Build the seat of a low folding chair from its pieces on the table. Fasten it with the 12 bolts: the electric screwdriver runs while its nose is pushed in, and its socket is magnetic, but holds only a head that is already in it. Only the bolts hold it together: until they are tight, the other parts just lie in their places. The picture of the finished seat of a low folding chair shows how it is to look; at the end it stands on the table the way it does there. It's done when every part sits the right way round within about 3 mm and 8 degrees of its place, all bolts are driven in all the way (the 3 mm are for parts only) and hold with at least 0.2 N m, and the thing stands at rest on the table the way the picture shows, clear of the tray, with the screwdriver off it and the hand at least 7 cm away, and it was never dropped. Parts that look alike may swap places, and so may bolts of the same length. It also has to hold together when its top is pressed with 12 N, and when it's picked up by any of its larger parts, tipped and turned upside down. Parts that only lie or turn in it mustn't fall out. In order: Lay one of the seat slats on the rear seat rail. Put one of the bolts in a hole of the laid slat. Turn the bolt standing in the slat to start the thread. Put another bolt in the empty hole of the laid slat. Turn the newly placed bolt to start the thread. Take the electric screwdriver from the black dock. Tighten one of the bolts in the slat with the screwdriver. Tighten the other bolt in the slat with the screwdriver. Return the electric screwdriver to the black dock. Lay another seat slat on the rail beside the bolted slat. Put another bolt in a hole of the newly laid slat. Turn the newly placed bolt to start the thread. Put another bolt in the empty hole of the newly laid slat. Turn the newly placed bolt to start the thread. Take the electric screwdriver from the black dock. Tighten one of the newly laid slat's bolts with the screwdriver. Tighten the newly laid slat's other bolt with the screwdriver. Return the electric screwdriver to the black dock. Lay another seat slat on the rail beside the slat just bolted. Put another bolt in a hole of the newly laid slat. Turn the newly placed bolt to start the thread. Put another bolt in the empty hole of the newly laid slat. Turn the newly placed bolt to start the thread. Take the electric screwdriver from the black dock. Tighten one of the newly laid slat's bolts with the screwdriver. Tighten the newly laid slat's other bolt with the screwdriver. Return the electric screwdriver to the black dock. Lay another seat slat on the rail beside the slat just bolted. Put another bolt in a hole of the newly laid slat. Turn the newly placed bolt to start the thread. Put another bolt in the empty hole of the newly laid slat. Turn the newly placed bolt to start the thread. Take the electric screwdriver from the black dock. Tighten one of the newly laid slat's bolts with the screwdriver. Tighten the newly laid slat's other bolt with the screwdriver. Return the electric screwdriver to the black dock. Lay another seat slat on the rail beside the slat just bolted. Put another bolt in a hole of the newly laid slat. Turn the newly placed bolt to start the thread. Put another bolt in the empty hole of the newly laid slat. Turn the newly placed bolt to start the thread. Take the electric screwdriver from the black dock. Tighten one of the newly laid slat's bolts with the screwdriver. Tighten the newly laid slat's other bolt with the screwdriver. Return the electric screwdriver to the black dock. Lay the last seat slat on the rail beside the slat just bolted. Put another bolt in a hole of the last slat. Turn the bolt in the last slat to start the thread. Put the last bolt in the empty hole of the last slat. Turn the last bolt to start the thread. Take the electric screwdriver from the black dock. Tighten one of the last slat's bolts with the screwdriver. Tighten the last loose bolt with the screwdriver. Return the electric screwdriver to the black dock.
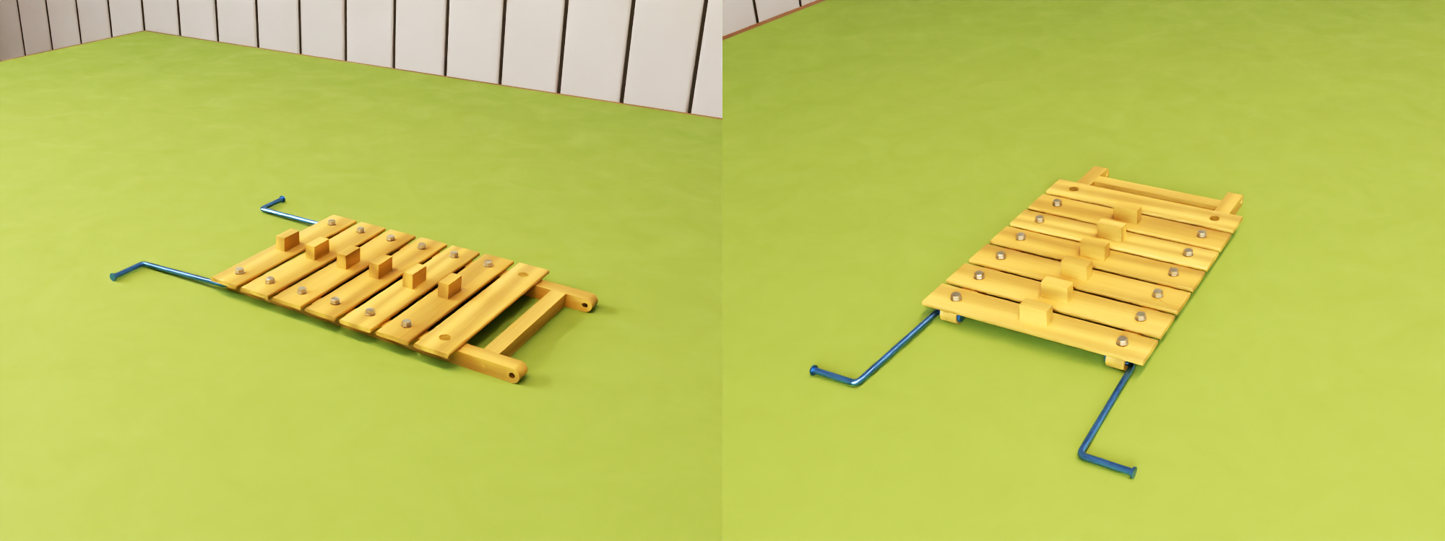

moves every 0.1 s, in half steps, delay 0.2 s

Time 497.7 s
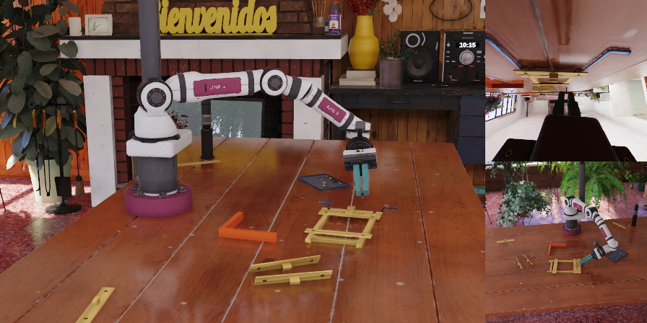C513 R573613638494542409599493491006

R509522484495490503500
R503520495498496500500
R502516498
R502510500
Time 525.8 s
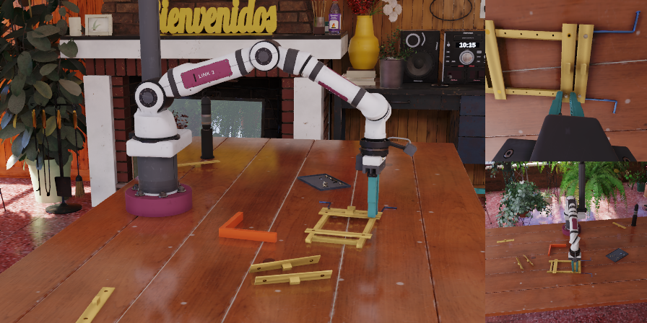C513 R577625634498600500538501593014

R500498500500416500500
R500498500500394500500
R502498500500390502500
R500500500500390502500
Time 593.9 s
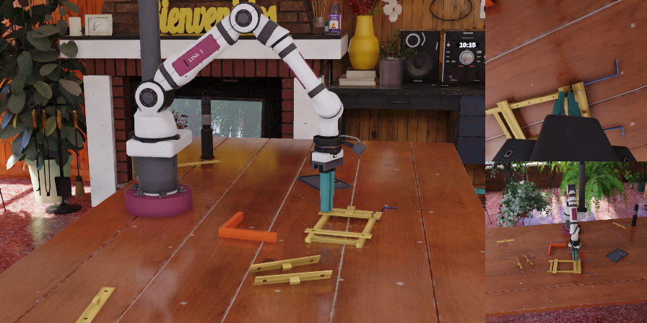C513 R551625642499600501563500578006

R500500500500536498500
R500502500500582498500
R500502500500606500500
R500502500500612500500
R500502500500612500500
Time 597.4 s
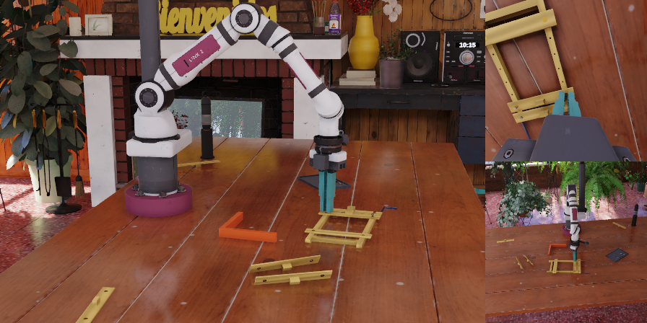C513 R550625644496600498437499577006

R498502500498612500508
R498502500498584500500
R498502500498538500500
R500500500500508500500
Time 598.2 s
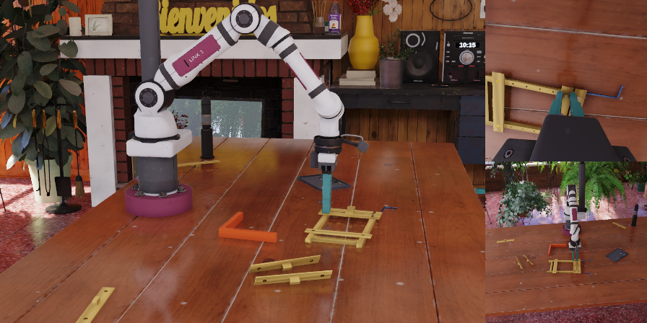C513 R551625643497600500519500598014

R500500500502390502500
R500500500502388502500
R500500500502388500500
R500500500502388500500
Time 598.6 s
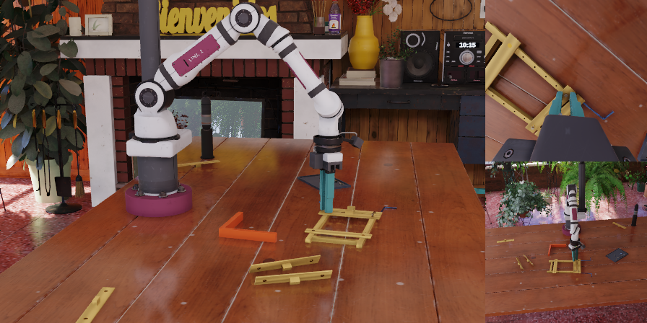C513 R550625644496600498449500586014

R500500500500388502500
R502500500500390502500
R500500500502390502500
R500500500502388502500
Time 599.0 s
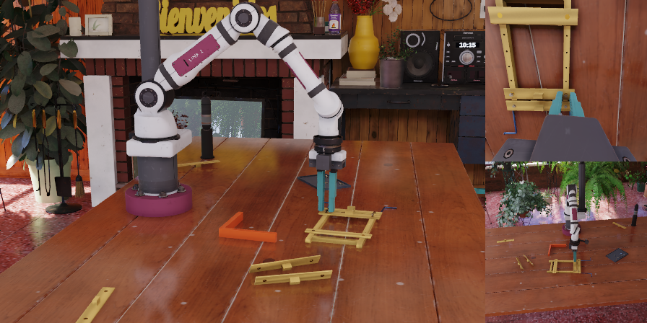C513 R549625644498600496402499520014

R500500500502388500500
R500500500502388500500
R500500500502388502500
R500500500500388502500
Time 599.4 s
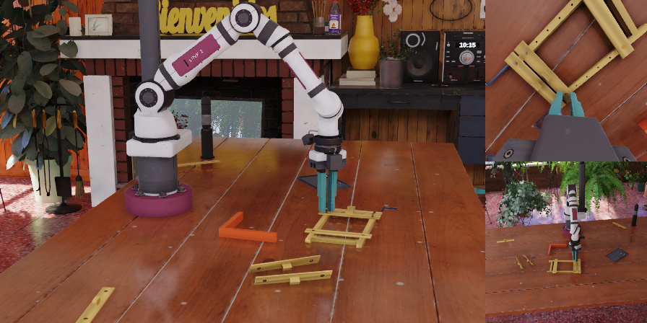C513 R548625643500600497419498442014

R500500500500388502500
R500500500502390502500
R500500500502390502500
R500500500502388500500
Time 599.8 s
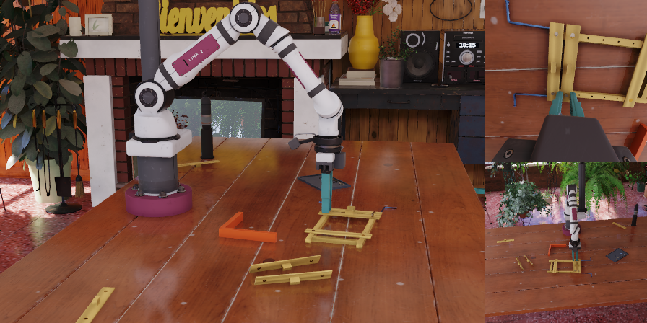C513 R548625642501600498488498401014

R500500500500388500494
R500500500500418500500
R500500500500460500500
R500500500500490500497
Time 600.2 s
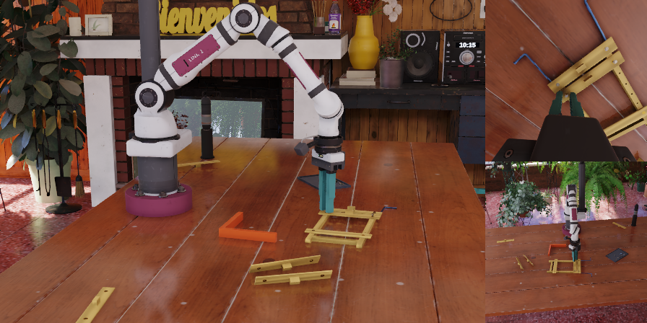C513 R549625641501600500563499422014

R500500500500500500497
hold
hold
R500500500500530500500
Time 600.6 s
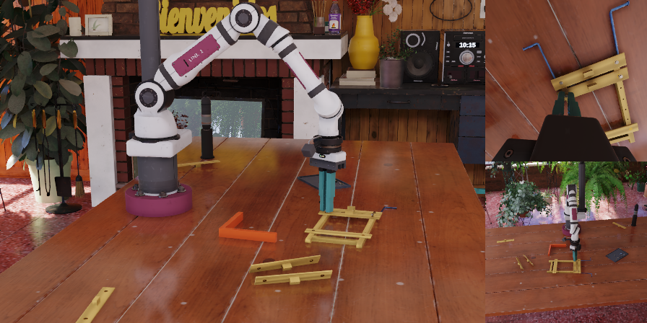C513 R549625641501600500570499428006

R500502500500574500500
R500502500498602500500
R500502500498610500500
R500502500498612498500
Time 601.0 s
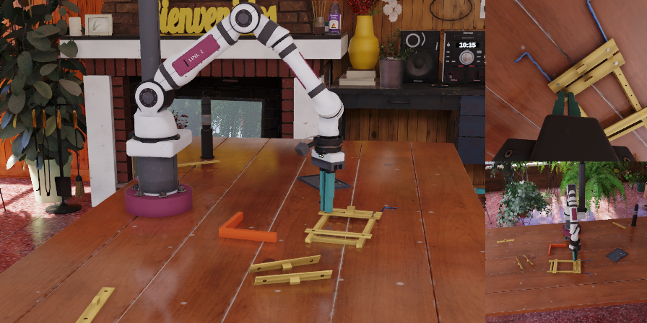C513 R549625641501600499532499405006

R500502500500612498500
R500502500500612498500
R500502500500612500500
R500502500498610500500
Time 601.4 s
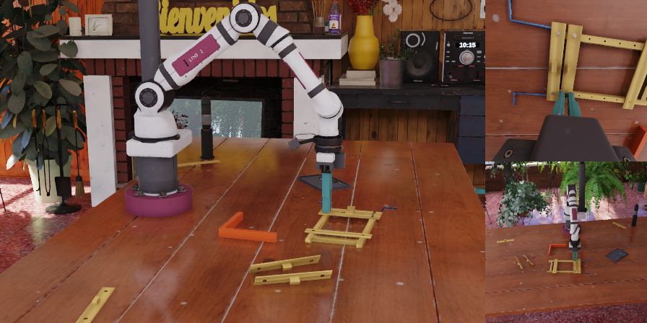C513 R548625642501600497451498413006

R500502500498610498500
R500502500498612498500
R500502500500612498500
R500502500498610498500
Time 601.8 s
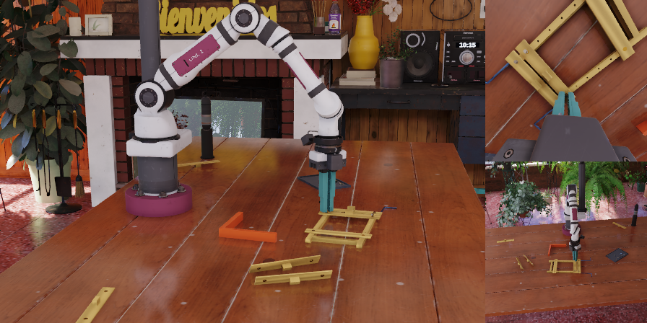C513 R549625643499600496403498477006

R500502500498610498500
R500502500498612498500
R500502500498612500500
R500500500498612500500
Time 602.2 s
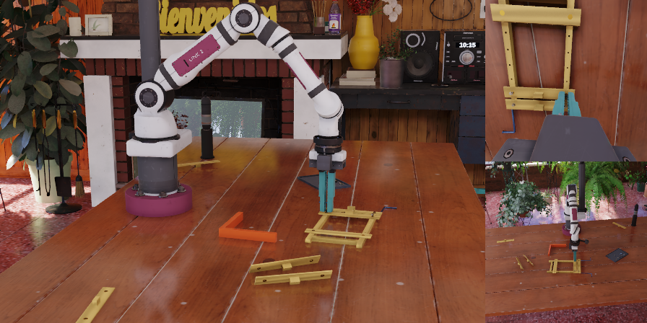C513 R550625644497600498417499555006

R500500500498612498500
R500500500498612498500
R500500500498610500514
R500500500498582500510
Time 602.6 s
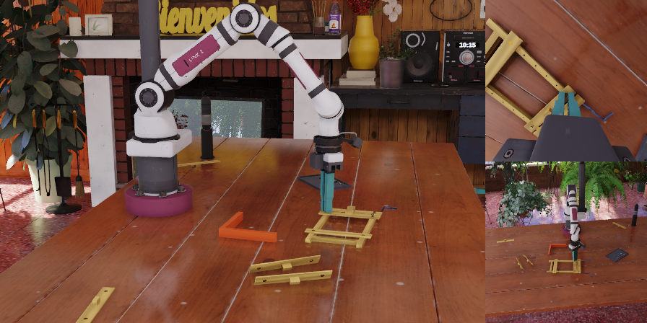C513 R551625643497600500485500599006

R500500500500538500500
hold
R500500500500500500500
hold
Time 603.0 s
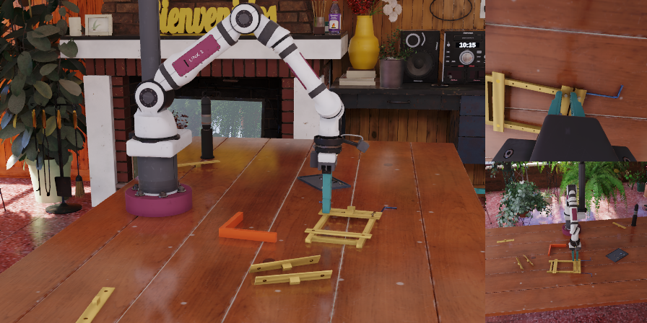C513 R551625643497600501522500598016

hold
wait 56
R500498500
R500494500
R500488500
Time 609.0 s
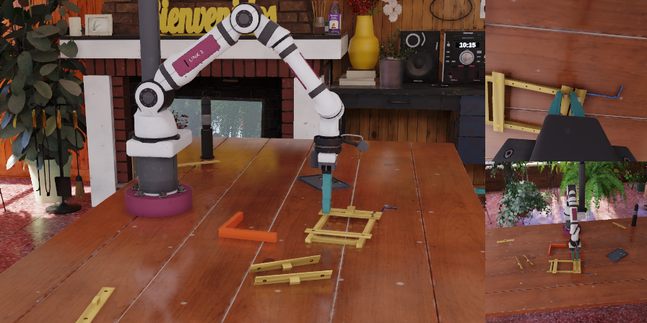C513 R551625643497600500521500598016

R500484502
R502480513500494500500
R504474529500484500500
R508468553498472498500
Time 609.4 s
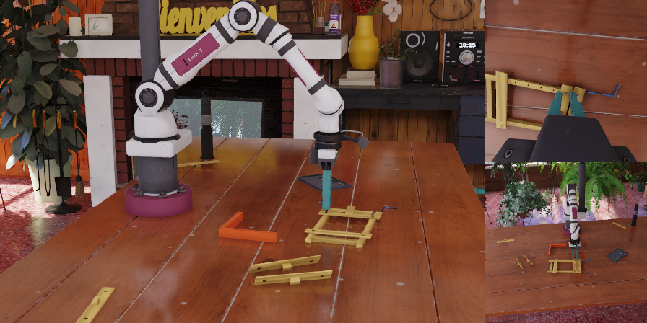C513 R551622643497600500521500598016

R510466571498462498539
R513464588500450498500
R513464600500440498500
R512464606501434496500
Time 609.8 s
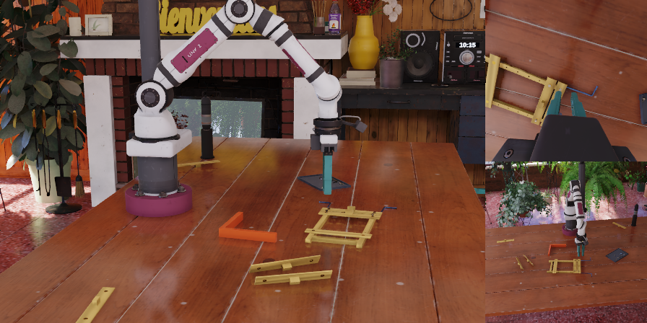C513 R553614659499600498493502600033

R509466608501430496500
R503468611501426496500
R496472613501422496500
R492472613501420496500
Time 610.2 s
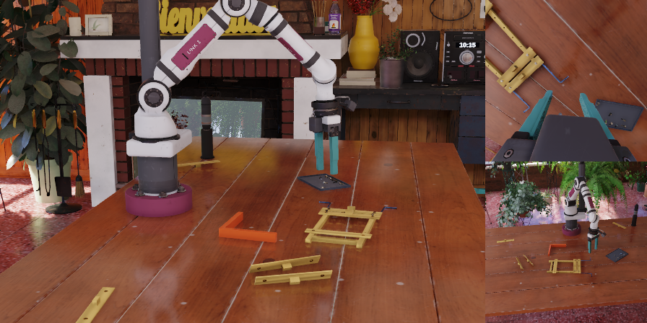C513 R554607682503600497445504583055

R488470610499418496500
R484470611499418496500
R481472615499416496500
R478472612499416496500
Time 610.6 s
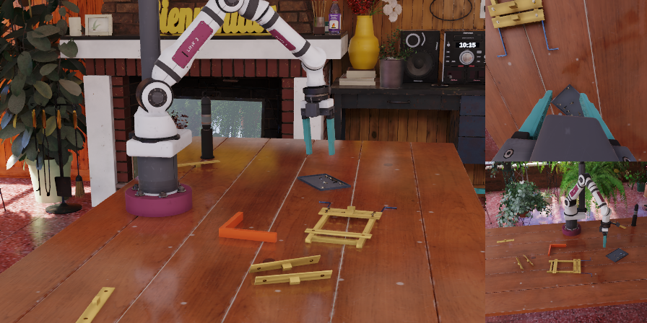C513 R551601706508600498408508537055

R472470609499414496500
R466470610499412494500
R463472607499414494500
R457472602499414494500
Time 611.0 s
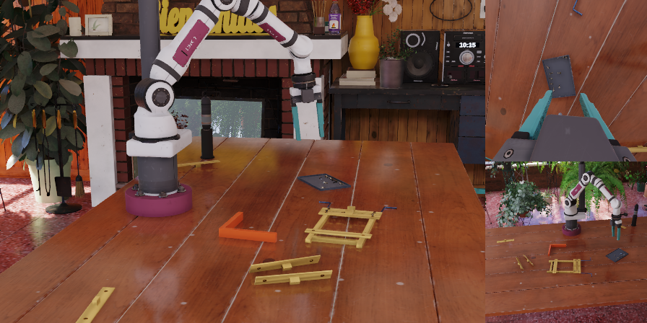C513 R545595726511599501402511483055

R452470597498412491500
R446472597498412491500
R446476599498414491500
R442478599498414491500
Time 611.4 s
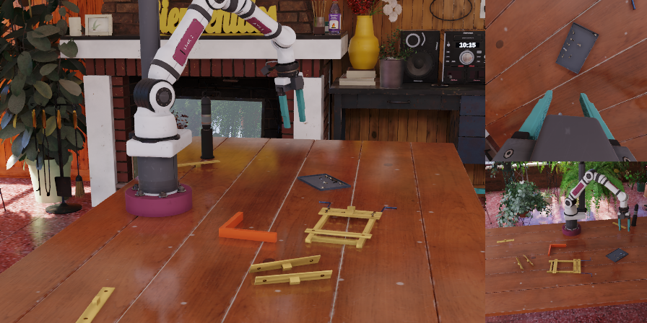C513 R534588749516598507439516423055

R438476598498416491500
R435474593500418490500
R430474588500418490500
R427476581500418490500
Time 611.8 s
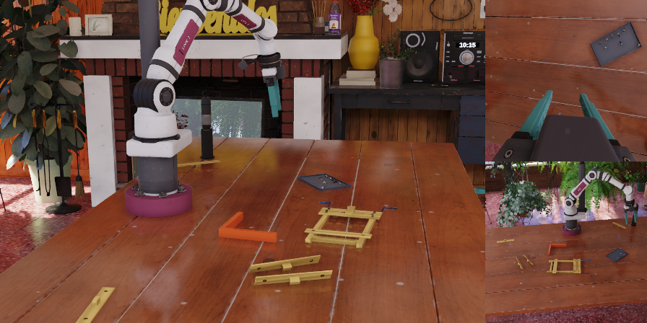C513 R521583768516598514496515401055

R424480577500420490500
R420480576500424488500
R416478575500426488500
R412476572500430488500
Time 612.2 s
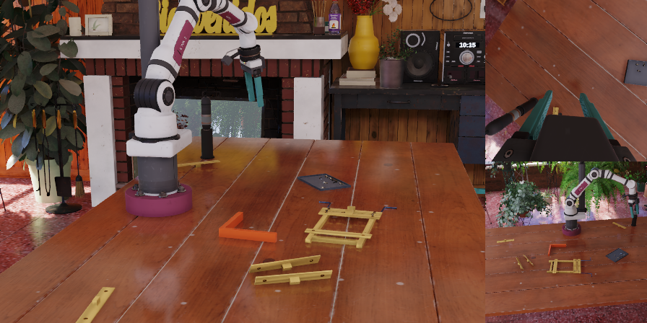C513 R508579782514597521546512412055

R411478570502432488500
R409478568502436490500
R410480564502440490500
R416484555502450492500
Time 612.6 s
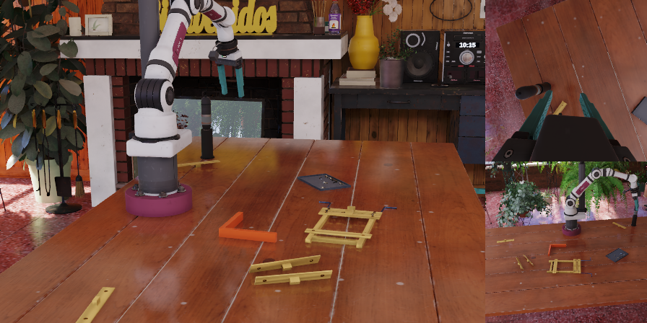C513 R487573799510595528587505451055

R426488544504460493500
R447496532503472495500
R465504524502482498500
R481510513
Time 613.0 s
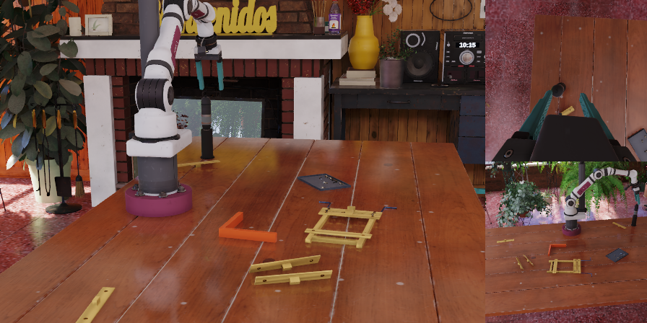C513 R473571809507595531598499479055

R493510505
R500510500
R502506500
hold
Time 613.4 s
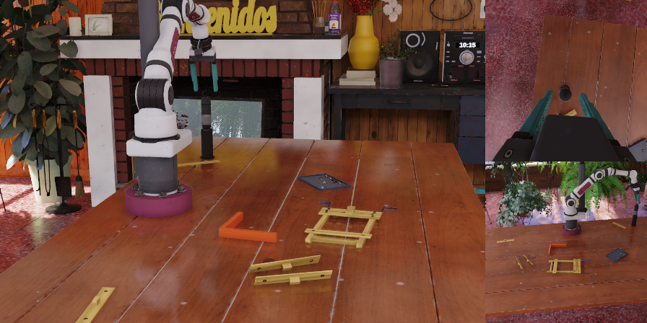C513 R470573810506595532598500483055

hold
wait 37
R500504500
R498512502
R498526502
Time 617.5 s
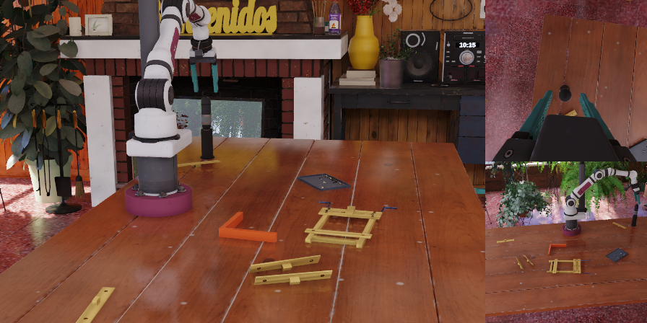C513 R470573810506594532598500483055

R500544500
R502558500
R502566500
R502568500
